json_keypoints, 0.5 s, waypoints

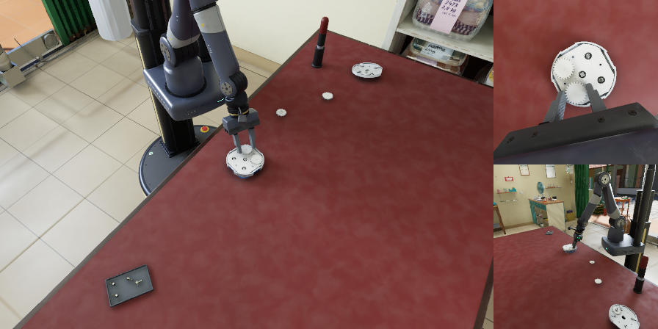R 459 24 47, 38 -4 -93, -10 -100 0, 41. Base. Camera 1134 -415 966, -52 34 -78, 55 84 0
{"arm": {"points": [413.5, 28.3, 157.8, 461.5, 54.2, 46.7, 455.6, -6.7, 46.8]}, "base": [0.0, 0.0, 0.000]}

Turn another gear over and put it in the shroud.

{"arm": {"points": [414.1, 28.0, 154.0, 462.0, 49.0, 43.0, 457.1, -2.0, 43.1]}, "base": [0.0, 0.1, 0.000]}
